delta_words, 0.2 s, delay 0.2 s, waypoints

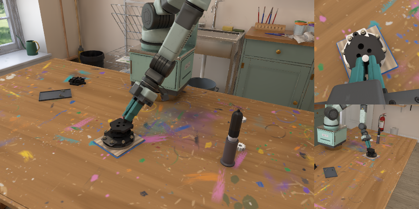R -89 455 763, -53 77 -36, -56 0 83, 11. Camera 545, 2 47 88, 100 -3 0

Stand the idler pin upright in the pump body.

R down 2 tipaway 0 close 11
